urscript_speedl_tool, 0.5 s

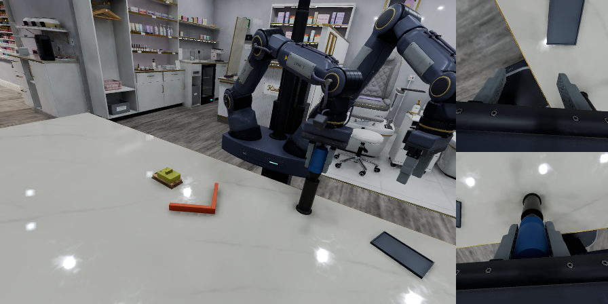R 272 274 531, 0 100 0, -82 0 58, 37. L 502 260 485, -1 100 0, -88 -1 -48, 74. Base. Camera 1192, 3 43 90, 100 -8 0

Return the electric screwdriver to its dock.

speedl(in_tool([0.000, 0.001, 0.021, 0.00, 0.00, 0.00]), a=5) # right
rq_move(255) # right
speedl(in_tool([0.000, 0.000, 0.000, 0.00, 0.00, 0.00]), a=5) # left
rq_move(84) # left
set_base([0.000, 0.000, 0.000])
